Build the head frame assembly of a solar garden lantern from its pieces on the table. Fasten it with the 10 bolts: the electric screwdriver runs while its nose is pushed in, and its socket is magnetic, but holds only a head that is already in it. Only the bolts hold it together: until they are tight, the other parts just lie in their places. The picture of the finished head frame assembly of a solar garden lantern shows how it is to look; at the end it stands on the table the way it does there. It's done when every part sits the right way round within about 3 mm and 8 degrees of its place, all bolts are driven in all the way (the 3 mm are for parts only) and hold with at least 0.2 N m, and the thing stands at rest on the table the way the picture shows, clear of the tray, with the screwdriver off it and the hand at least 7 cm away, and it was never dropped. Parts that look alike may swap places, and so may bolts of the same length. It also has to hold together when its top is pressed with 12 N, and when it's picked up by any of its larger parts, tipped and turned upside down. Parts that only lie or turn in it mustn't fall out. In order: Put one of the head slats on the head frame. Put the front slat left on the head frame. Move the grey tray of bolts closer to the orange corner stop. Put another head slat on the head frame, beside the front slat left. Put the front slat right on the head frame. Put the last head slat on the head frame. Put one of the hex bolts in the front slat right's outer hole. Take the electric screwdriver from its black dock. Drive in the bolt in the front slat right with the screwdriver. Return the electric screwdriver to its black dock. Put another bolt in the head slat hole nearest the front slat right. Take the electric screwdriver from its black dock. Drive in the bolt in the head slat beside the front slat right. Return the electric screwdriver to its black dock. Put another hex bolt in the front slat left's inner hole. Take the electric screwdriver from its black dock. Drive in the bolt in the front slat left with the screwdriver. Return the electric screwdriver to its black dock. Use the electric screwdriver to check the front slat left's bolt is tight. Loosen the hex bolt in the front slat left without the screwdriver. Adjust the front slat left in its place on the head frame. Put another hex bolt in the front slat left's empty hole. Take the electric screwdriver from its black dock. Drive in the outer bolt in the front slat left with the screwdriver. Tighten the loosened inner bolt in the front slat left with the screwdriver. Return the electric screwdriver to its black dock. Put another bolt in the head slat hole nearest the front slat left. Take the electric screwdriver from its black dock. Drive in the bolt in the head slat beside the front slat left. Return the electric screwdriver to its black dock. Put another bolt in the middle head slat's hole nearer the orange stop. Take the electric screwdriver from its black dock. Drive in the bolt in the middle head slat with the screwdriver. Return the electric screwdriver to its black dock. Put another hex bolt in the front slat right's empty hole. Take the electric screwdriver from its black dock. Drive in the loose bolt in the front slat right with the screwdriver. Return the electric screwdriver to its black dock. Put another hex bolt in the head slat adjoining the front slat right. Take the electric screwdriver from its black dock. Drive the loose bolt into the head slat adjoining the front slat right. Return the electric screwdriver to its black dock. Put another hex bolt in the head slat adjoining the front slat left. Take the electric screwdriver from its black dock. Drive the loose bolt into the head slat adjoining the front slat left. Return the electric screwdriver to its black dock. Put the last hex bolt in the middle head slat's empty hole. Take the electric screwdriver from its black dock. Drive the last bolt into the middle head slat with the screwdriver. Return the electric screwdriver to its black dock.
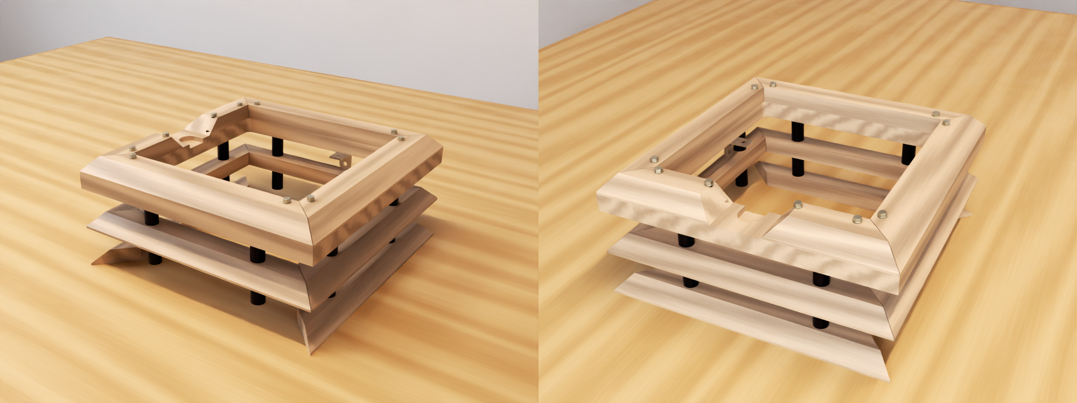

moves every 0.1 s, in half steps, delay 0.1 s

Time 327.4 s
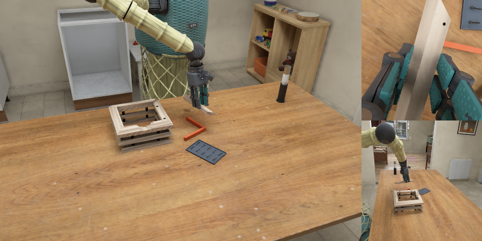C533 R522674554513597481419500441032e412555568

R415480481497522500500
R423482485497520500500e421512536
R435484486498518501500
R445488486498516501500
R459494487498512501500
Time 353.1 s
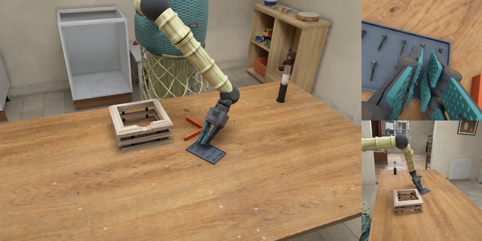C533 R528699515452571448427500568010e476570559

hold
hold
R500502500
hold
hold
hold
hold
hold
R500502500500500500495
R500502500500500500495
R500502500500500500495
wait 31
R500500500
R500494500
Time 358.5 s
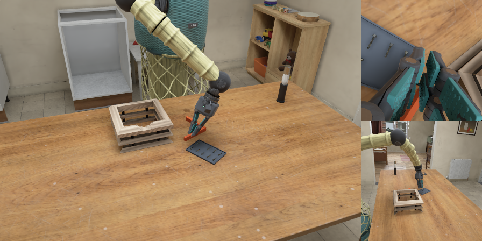C533 R515685515458589481415469542006e452561559

R451466496556474493500e427518502
R451466496556474490500
R452466498557474487500
R452464498554474484500
R452464498553474483500e457532501
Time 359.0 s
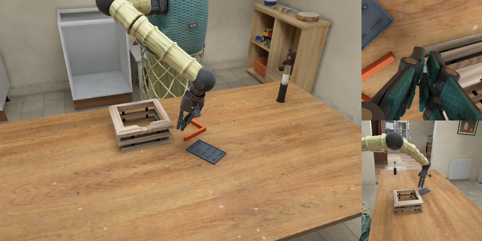C533 R501675514468592523405468498006e431566560

R456464497550476483500
R459468497546478481500
R466472499542480482500
R468482502536484484500
R473500501530488486500e493536495
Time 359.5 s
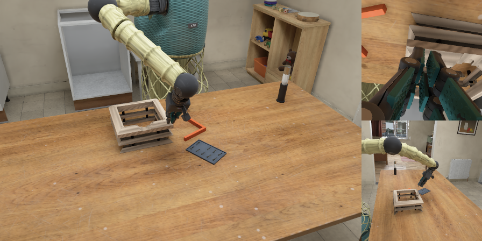C533 R491667513476583550405489471006e425572560

R480520501522490490500
R487532500513494494500
R496530501
R500520503
R501510504
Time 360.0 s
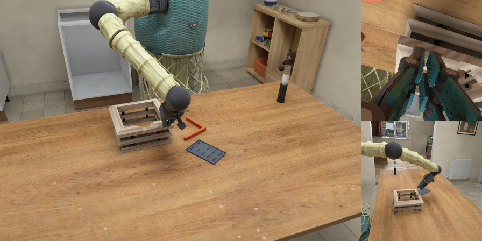C533 R487673513478577560406501465006e425580559

hold
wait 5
R500500500
hold
hold
hold
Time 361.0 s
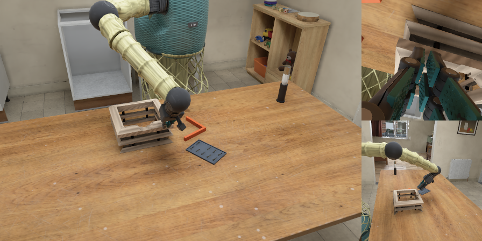C533 R487674513478577560406500465006e425580559

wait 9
R501498507
R499500511
R497500513
R496500511
R496500511
R497500513
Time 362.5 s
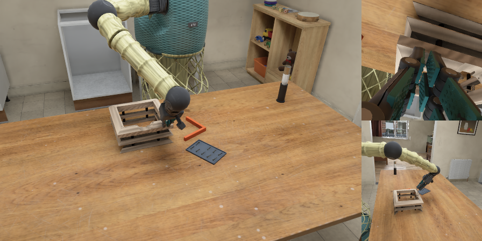C533 R487674516478577560406500465006e423580559

R499500511
R498502510
R498502507
R499502506e491508502
R498504504
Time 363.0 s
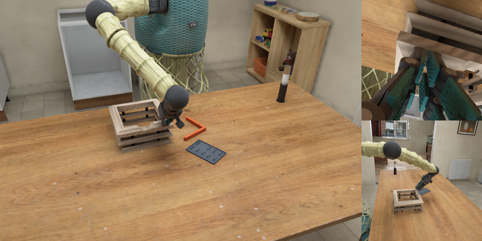C533 R486675518478577560406500465006e421579560

R500506503
R501506502
R503506500
R501498502
hold
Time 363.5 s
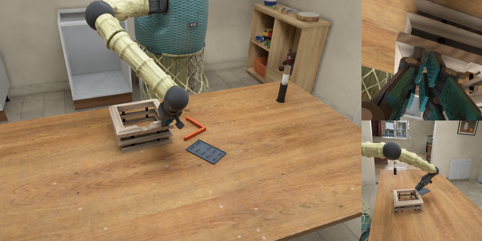C533 R486676518478577560406500465006e421580560

hold
hold
hold
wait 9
R501496502
hold
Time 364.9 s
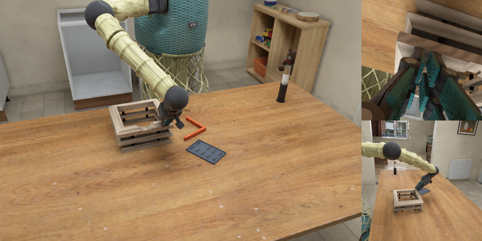C533 R486675518478577560406500465006e420580560

R502496499
hold
hold
R500502500
R498504501
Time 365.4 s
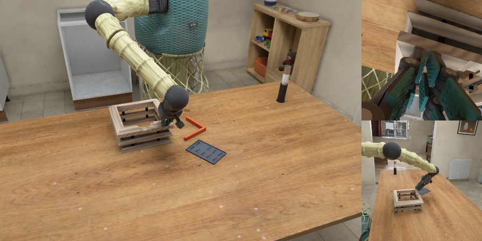C533 R486675518478577560406500465006e421580560

R500504503
R501502502
R501502502
R500502500
hold
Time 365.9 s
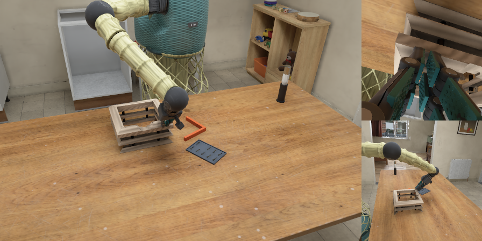C533 R486676518478577560406500465006e421580560

R501502502
R501504502
hold
hold
hold
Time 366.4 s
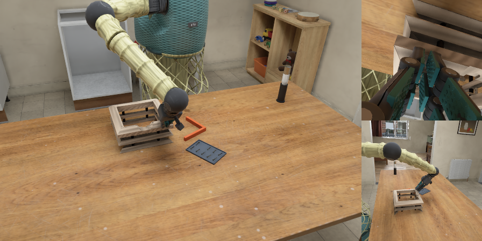C533 R485677518478577560406500465006e421581560

hold
hold
hold
hold
hold
hold
hold
R501498502500500500505
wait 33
R500498500
R500490500
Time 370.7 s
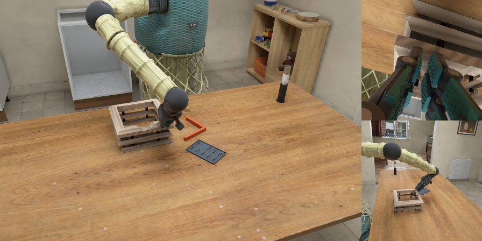C533 R486677518478577560406500465011e421581560

R503480503499500498504
R512468508499498498500
R523464515499494496500
R540472524498490491500e498490501
R552484535498488488500
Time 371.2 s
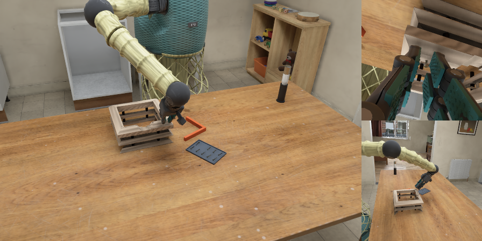C533 R488671520478578559407502463015e420577560

R564488544497486487500
R574488550496482485506e512490498
R581486555496480483500
R582488557496480483509
R582486557496480483500e523492497
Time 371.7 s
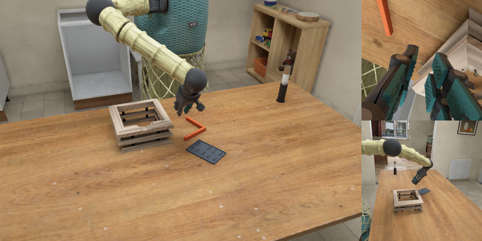C533 R505667531480582553415512449022e423575560

R582486557496480483503
R582486557495480484500e529496495
R584484556495480484504
R584484556495478484500e539494494
R585482554495478484503
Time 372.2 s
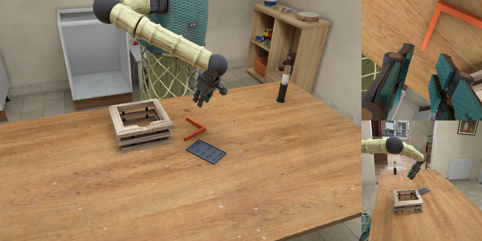C533 R527664546483587545428520433032e431572559

R584484553495478484500e547492495
R582484554494478487503
R582486557494478487500e554494497
R583486559494478487504
R582488557494478487500e560496498
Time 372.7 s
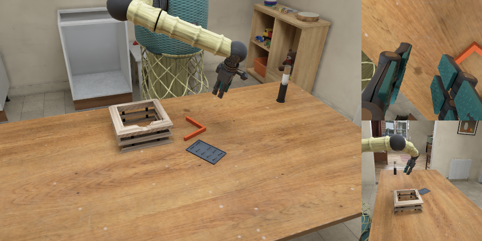C533 R550660561486592537447525419038e445569557

R584486556494478487503
R585486557493476488500e567494503
R585486557493476488503
R584486556493476488500e570494507
R582486554493476488504
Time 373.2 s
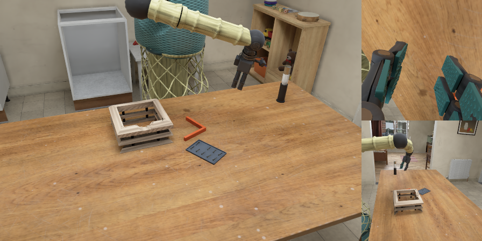C533 R572656576489595529469524408047e463567558

R581490555493476488500e573496511
R581488555492476491503
R581488555492476491500e578494517
R583488559492476491503
R583486559492476491500e580494525
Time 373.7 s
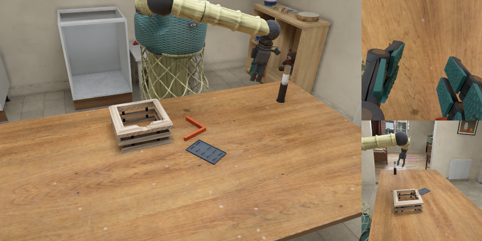C533 R594653591492598520493519402054e484565562

R583486559491476492504e579496528
R582486557491476492500
R584486556491476492503e580492535
R582486554491476492500
R581486553491476492500e575496539
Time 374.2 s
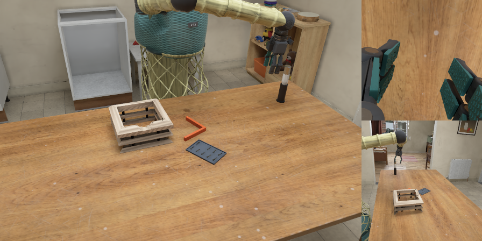C533 R617649606495599511517511402065e507563570

R576484549492478493500
R568488546492480496504e564498538
R556490537492482496500
R545494533493486495500
R533500525496490495500
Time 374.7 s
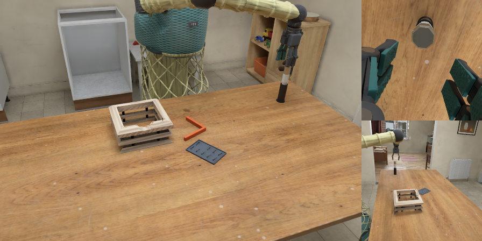C533 R636646618498600503536503407069e526562581

R524506517497492497500e523510515
R513512507
R504512502500498500504
R500504500500500500500
hold
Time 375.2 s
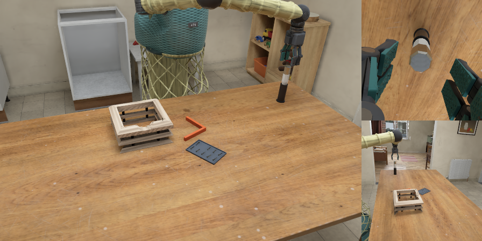C533 R642648622500600500542501409069e531563584

hold
hold
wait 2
R500500500500500500503
R500500500500500500503
R500500500500500500496
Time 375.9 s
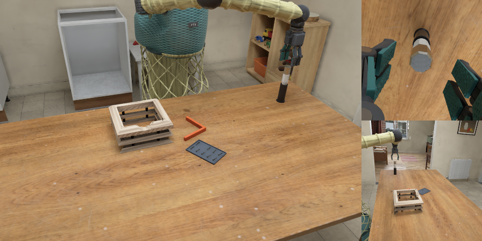C533 R642648622500600500542500409074e531563584

hold
hold
hold
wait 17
R498500501500500500494
R498502501500498500500
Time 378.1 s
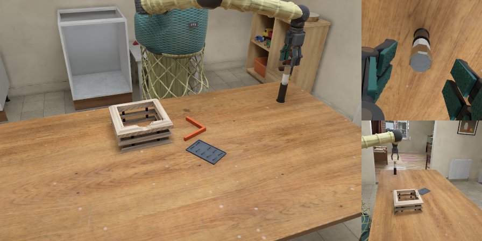C533 R642648622500600500542500409070e531563584

R501508502500492500485
R501518502500486500500
R501526502500482500500
R500538500500486500500e505526496
R502550499
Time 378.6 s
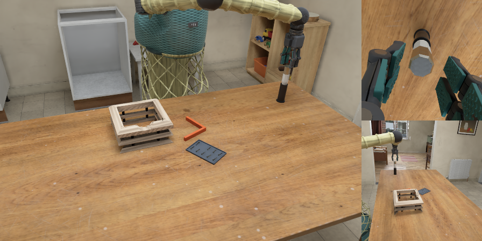C533 R642652622500600500551501414052e532567584

R500560500e509534498
R501562502499500498496
R500556500e507532499
R497544500500500500494
R497532500
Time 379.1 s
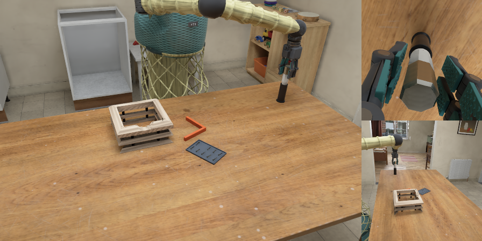C533 R642666622500600500553500415049e534574584

R498518501
R500508503
hold
R500500500
hold
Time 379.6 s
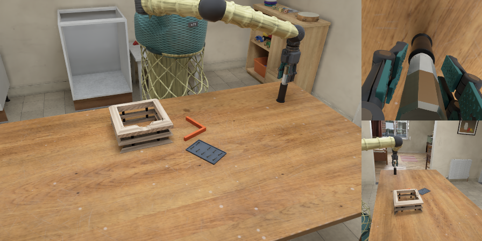C533 R642671622500600500552500415046e534576584

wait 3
R500500500500500500460
R500500500500500500460
R500500500500500500463
hold
hold
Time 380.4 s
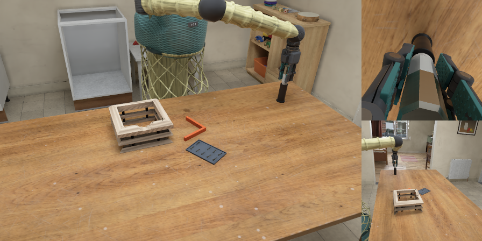C533 R642671622500600501552501415031e534576584

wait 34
R500494500
R500484500e496496498
R500466500
R498446501
R501426502e492460499
R501412502
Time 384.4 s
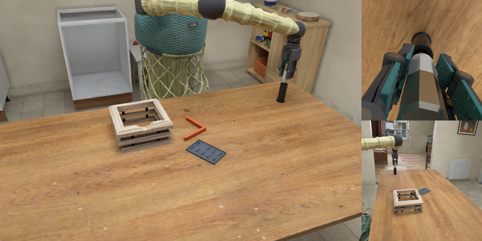C533 R642665622500600500553500415031e533573584

R501406502e490454503
R498412501
R492420496500502500500e484460500
R484430490500506500500
R468452482500510500500
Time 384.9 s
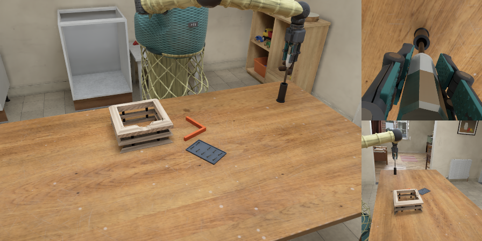C533 R641642622500600500552500415031e530561584

R453472471500514500500e451480475
R437490461500518500500
R427496451501522502500e429488460
R422496448501524502500
R416498447501526502500e417488461
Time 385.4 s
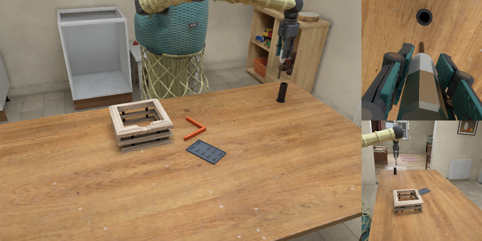C533 R628635614501600500539500408031e515554577

R412498448500526500500
R412496448500526500500e410486468
R412494448498526501500
R414496448500526503500e411492476
R415498446501526502500
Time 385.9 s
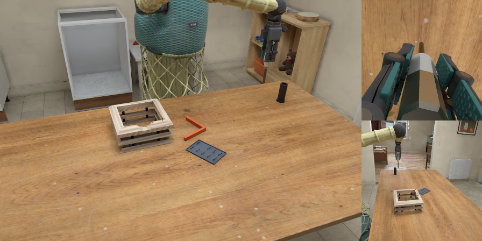C533 R605635600501600500516500401031e492550568

R415498446501526502500e407496480
R413494447500526500500
R413496450498526501500e407496487
R414498448498526501500
R416500447501526502500e410502493
